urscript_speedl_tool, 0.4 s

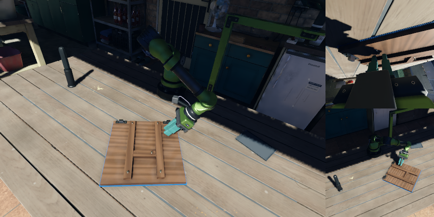R 65 554 547, -62 78 1, -2 0 -100, 15. Camera 593, 5 62 78, 100 -8 0

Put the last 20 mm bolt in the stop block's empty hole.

speedl(in_tool([-0.007, 0.006, -0.011, 0.42, -0.07, 0.51]), a=5)
rq_move(201)
